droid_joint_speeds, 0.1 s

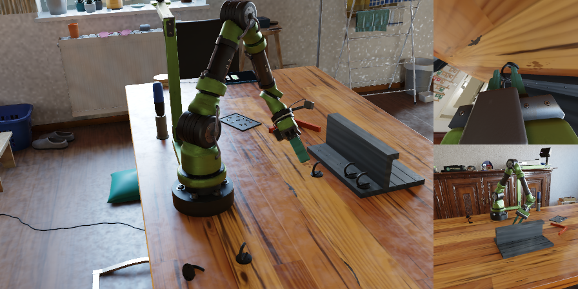R joints -38 29 0 125 -71 65 -95, 321 67 809, 25 -65 -72, 44 74 -51, 24. Camera -171 -1057 1447, 18 88 -44, 97 -22 -4

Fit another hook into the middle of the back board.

[0.28, -0.40, -0.01, 0.14, 0.53, -0.39, 0.87, 0.74]
